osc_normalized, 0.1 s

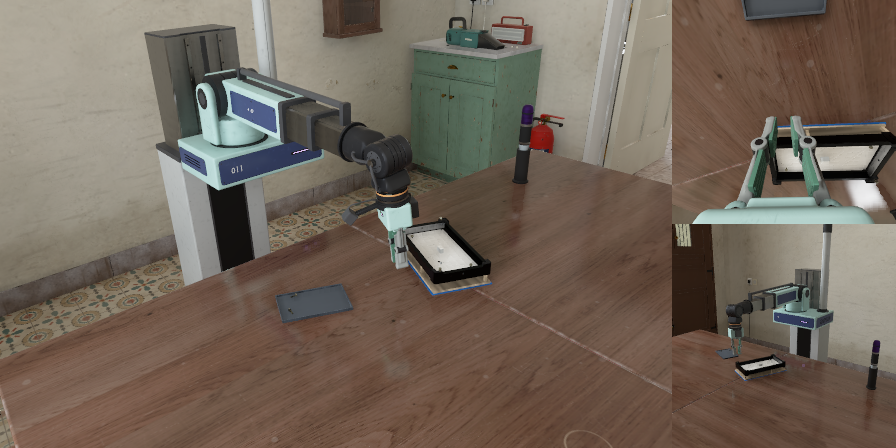R 676 20 80, 5 8 -100, -91 42 -1, 17. Base. Camera 1396 -670 658, -72 53 -44, 61 79 -5

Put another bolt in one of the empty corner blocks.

[-0.050, -0.134, -0.006, 0.034, -0.047, -0.172, 0.56, 0.000, 0.000, 0.000]
